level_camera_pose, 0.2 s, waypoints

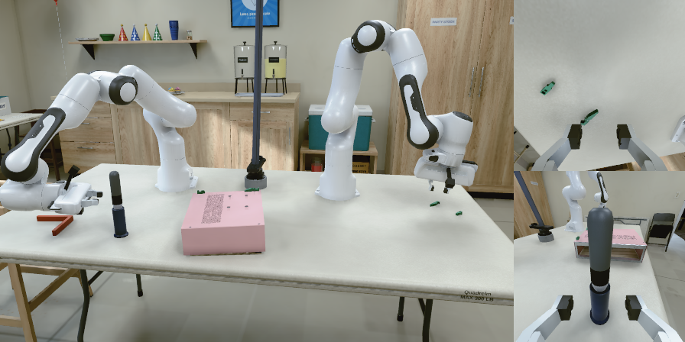R -531 479 1280, 98 9 16, 16 0 -99, 59. L 667 521 1451, -11 98 13, -97 -14 18, 40. Camera 617, 0 29 96, 100 1 0
R367620570598509516516500401059 L667630613489598513403486518040

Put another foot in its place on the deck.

L671631616488598513401488502040
